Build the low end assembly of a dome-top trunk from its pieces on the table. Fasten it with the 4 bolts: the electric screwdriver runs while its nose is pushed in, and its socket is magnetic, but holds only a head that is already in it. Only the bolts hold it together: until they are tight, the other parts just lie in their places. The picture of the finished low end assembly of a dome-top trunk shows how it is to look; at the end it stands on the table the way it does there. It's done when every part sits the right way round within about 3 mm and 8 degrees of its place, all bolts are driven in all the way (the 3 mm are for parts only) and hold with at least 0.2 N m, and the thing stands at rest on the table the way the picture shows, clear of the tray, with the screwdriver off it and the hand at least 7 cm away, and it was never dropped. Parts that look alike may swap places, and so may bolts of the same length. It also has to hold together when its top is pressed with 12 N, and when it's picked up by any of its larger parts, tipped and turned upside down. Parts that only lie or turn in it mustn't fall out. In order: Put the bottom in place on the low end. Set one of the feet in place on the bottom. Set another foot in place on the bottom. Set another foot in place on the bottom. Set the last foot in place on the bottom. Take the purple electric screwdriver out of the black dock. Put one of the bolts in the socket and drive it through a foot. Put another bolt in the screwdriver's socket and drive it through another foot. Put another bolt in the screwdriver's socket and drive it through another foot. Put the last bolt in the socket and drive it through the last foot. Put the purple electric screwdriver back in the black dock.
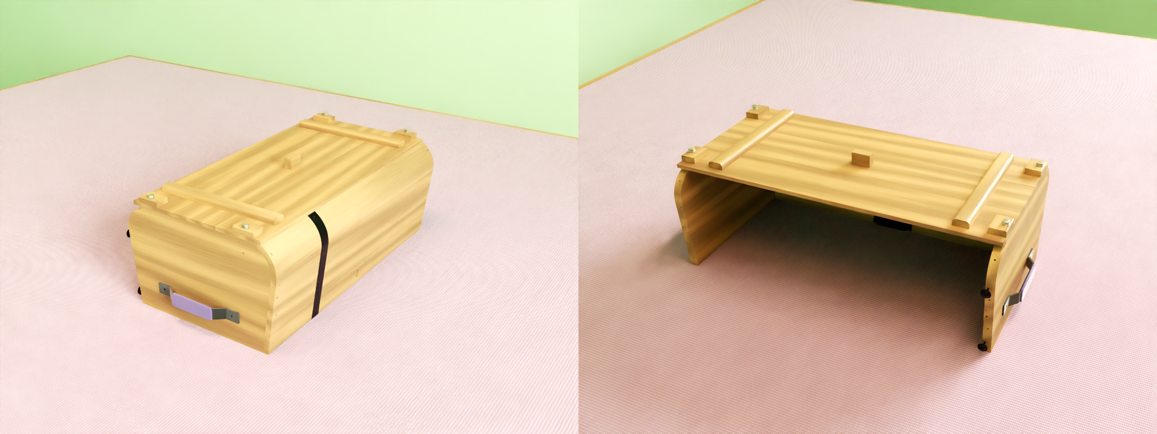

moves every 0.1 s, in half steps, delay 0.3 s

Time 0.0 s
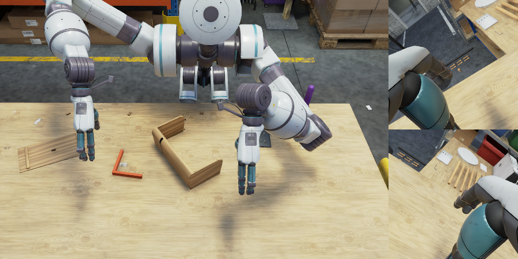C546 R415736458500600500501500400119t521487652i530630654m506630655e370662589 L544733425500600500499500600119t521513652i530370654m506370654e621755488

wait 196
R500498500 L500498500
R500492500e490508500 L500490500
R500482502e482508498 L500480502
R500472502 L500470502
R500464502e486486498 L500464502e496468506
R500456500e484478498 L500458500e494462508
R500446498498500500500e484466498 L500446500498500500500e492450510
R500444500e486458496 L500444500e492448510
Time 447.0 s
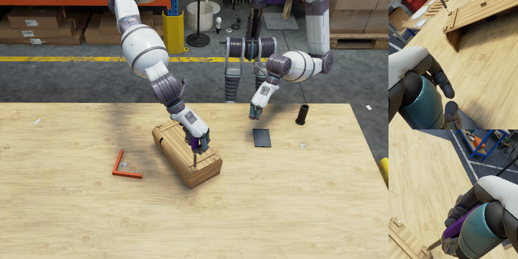C546 R506748466499600502578502437019t523537654i533576654m509578654e436660575 L576785541498600501539500592000t524456633i527427635m509446592e664777636

L510518504508464498500e476504506
L510518506508464498500e494500494
L512518504506462498500e508496484
L510518504506462500500e500500490
L510516504504462500500e492502498
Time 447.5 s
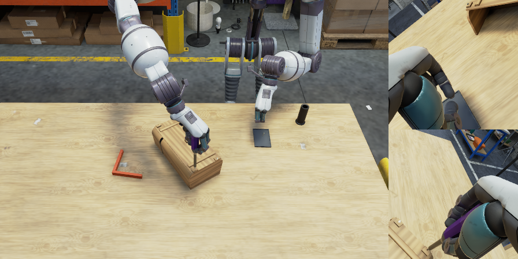C546 R506748466499600502578502437019t523537654i533576654m509578654e436659575 L578789542496600507510493599000t524456633i527427635m509446592e656779640

Rt501516496 L510516506502462500500e498500494
L510516506498460500500e494502500
L512516504496460498500
Rt501517495 L510516506496462498500
L508514506494462498500
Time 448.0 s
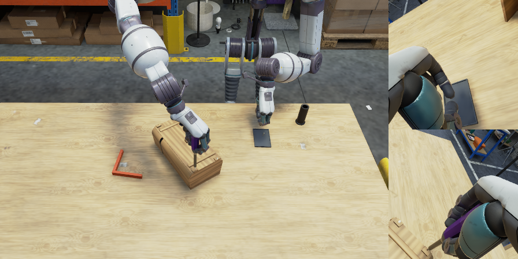C546 R506748466498600502577502437019t523537654i533576654m509578654e436660575 L581794543492599508471490595000t524456633i527427635m509446592e655779639

L508516508492462498500
Rt501516495 L508516508492462498500e467504529
L508516508492462498500
L508516506492462498500
L508518508492462498500
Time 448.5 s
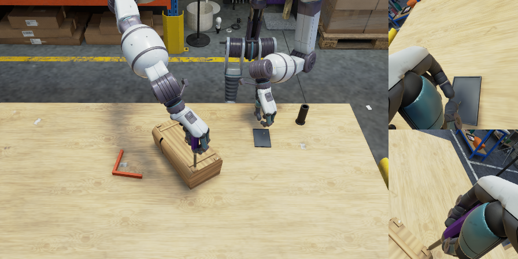C546 R506748466499600502578502437019t523537654i533576654m509578654e436660575 L584798544491600501443494582000t524456633i527427635m509446592e646781647

L508516508492462498500
L508514506492462498500e462502517
L508516508492464498500
L508518508492466498500e480500500
L506522506494472498500
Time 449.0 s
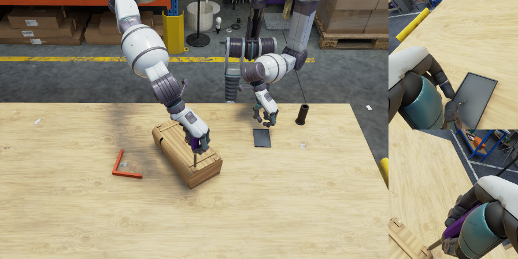C546 R506748466499600502578502437019t523537653i533576654m509577654e436660575 L586802545493599490417500555000t524456633i527427635m509446592e635782653

L504528502496480498500
L502534502
L502530502
hold
hold
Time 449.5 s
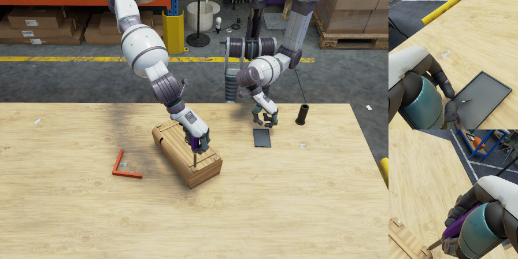C546 R506748466498600502578502437019t523537653i533576654m509577654e436660575 L588808546497599484407503536000t524456633i527427635m509446592e631782655

L500500500
hold
hold
hold
Rt500516495
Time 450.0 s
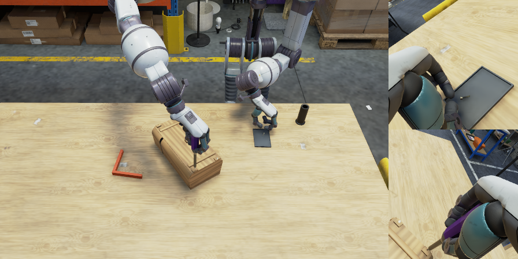C546 R506748466498600502578502437019t523537653i533576654m509577654e436660575 L588811546497599484407503536000t524456633i527427635m509446592e631782656

hold
hold
hold
hold
hold
hold
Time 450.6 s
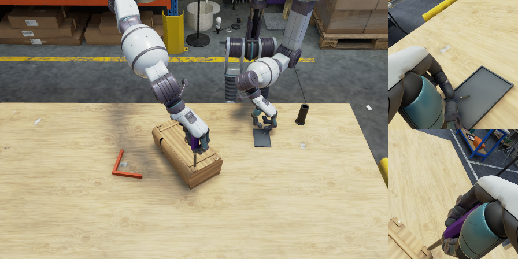C546 R506748466498600502578502437019t522537653i533576654m509577654e436660575 L588811546497599484407503536000t524456633i527427635m509446592e631782656

hold
hold
Rt501517496
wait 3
Rt501516495
hold
hold
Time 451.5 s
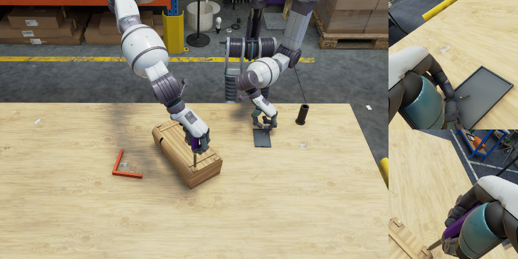C546 R506748466498600502578502437019t522537654i533576654m509578654e436660575 L588811546497599484407503536000t524456633i527427635m509446592e631782656

hold
hold
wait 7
R502502500
R502504500
R502506500
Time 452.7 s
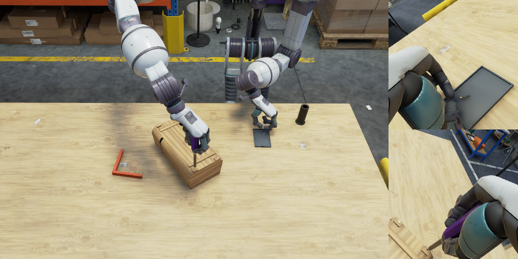C546 R506748466498600502578502437019t522537653i533576654m509578654e436660575 L588811546497599484407503536000t524456633i527427635m509446592e631782656

R502504500
R500504500
R500502500
R500502500
hold
